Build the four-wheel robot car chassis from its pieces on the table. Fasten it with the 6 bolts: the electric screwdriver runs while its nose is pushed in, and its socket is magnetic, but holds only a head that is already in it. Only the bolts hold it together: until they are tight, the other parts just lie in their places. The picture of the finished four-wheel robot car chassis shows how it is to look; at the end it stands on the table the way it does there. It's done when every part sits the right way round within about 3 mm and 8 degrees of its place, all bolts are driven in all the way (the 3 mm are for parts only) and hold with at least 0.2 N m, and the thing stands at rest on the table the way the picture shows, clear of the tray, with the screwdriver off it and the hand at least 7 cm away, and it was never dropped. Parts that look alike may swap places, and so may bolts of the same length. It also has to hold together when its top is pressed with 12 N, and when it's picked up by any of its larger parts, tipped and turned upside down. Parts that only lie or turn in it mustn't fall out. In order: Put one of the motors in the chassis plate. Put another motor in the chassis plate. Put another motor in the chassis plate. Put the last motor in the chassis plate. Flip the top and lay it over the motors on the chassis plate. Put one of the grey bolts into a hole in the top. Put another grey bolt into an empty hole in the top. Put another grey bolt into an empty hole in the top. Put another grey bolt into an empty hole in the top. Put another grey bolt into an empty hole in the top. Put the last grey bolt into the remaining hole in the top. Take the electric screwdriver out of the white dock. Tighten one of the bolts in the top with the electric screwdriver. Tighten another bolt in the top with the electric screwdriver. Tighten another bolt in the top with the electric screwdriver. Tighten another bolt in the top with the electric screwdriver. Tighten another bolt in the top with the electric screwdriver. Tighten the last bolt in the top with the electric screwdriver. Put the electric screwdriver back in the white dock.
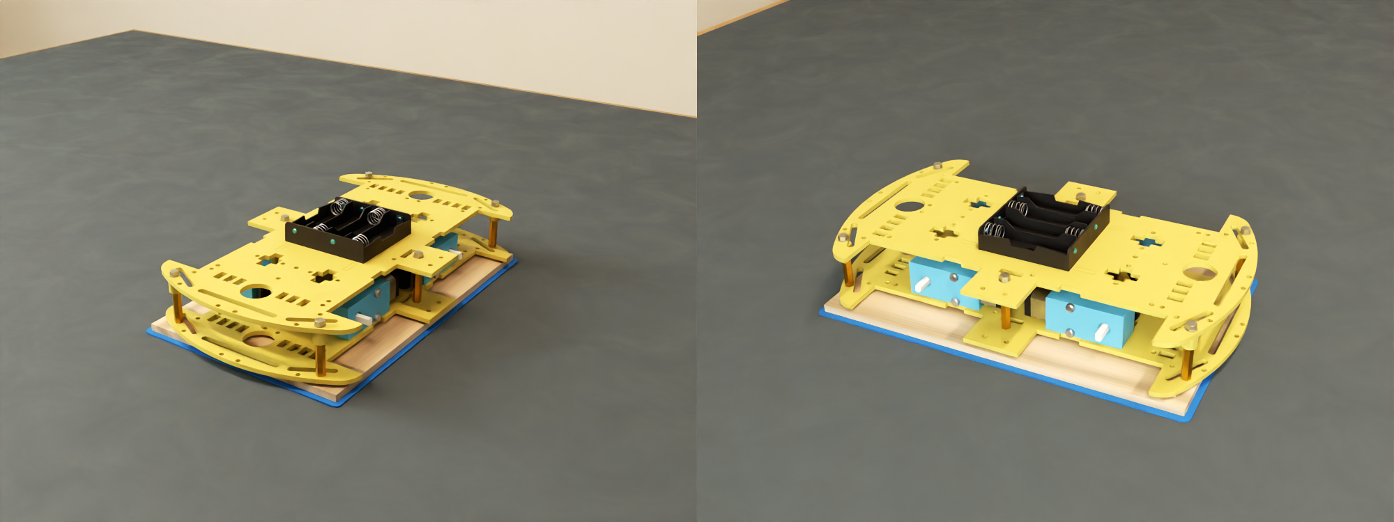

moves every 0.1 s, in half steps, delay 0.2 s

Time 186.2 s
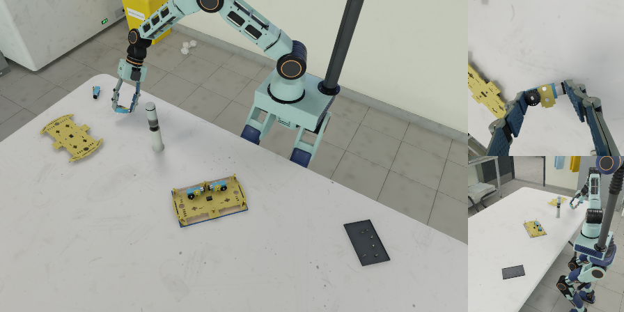C551 R395755519472584454583546532063e484646536

R513508489460514470500
R512508490461512466500
R512508490462510464500
R512510490464508465500
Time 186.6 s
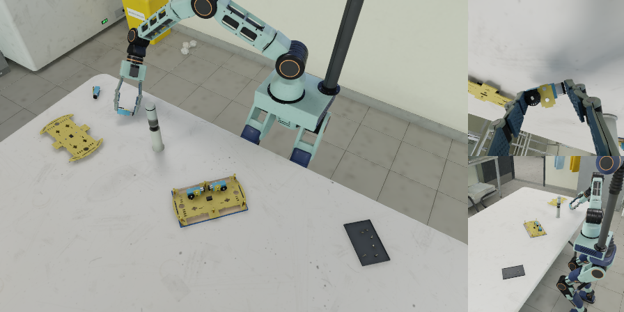C551 R397756517482573434593534512063e480655543

R512512490467508469500
R508516493474506473500
R506516494482504479500
R505516496489502487500
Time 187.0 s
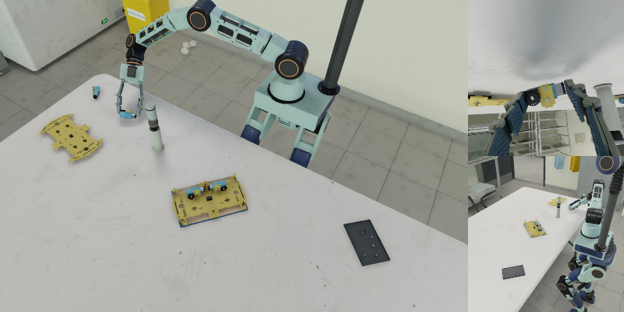C551 R400759515495554416600507499063e475676551

R503516499
R500512500
R500506500500500500500
hold
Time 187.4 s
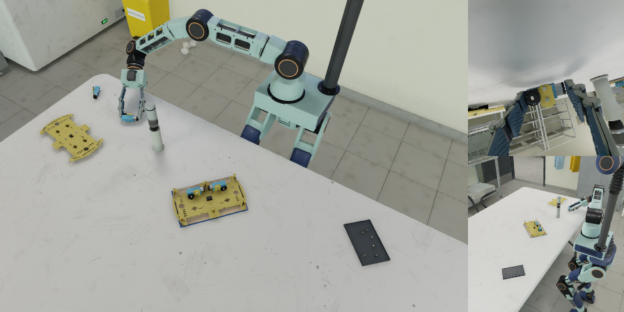C551 R401762514498548412600499497063e474683552

R500502500
hold
hold
hold
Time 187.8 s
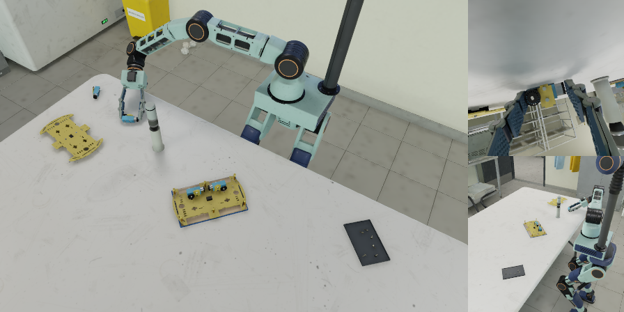C551 R401763514498548412600499497063e474683552

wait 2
R500498500500500500507
hold
R500500500500500500514
R500502500500500500503
hold
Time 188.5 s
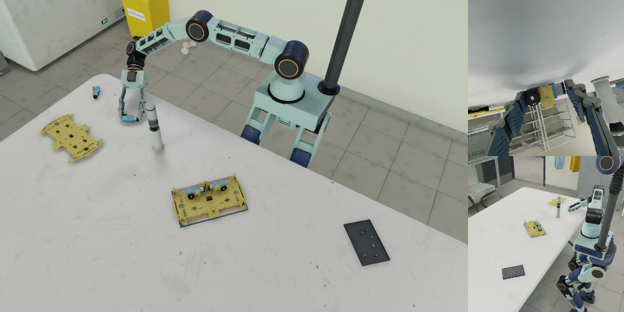C551 R401763514498548412600499497064e474683552

R500500500
R500500500500500500505
hold
hold
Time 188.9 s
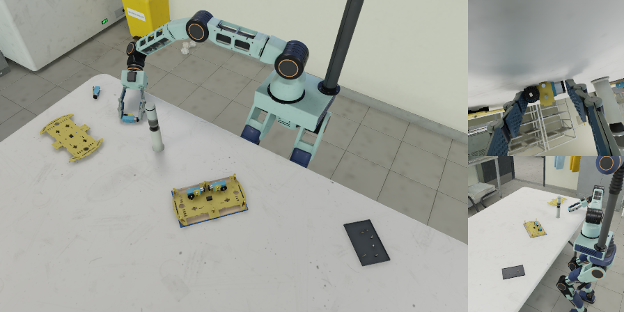C551 R401763514498548412600499497067e474683552

hold
R500500500500500500504
hold
hold
